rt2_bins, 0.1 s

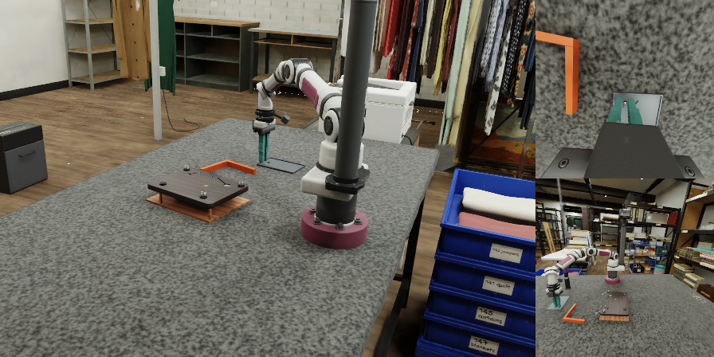R 380 -401 26, 0 0 -100, -17 -99 0, 10. Camera -286 1144 587, 36 -86 -36, -92 -40 4

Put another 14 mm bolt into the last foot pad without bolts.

0 128 128 127 128 128 128 222
